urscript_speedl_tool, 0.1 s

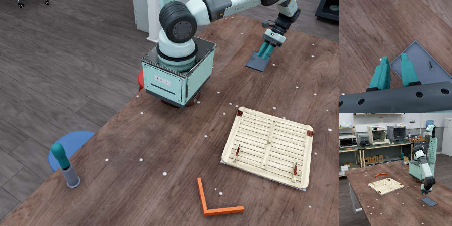R 461 826 1158, -44 83 -34, -45 12 89, 24. Camera 903, 0 73 68, 100 0 0

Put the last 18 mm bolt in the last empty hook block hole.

speedl(in_tool([-0.082, 0.173, 0.005, -0.09, 0.18, -0.35]), a=5)
rq_move(190)
